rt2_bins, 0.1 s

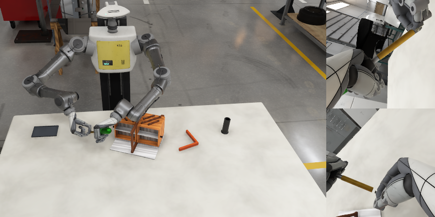R 715 -154 148, 20 89 -41, 72 -42 -55, 0, tips 19 45 123, 19 57 124, 7 47 75, -11 44 67. L 848 -97 176, 66 -15 -74, -17 93 -34, 0, tips 23 -65 115, 22 -42 71, 6 -40 72, -10 -39 64. Base. Camera 2077 -5 1333, -78 15 -60, 15 99 5

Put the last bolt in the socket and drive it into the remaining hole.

0 128 128 128 128 128 128 255 128 128 128 128 128 128 128 128 128 128 128 128 128 128 128 128 128 128 255 128 128 128 127 128 127 128 128 128 128 128 128 128 128 128
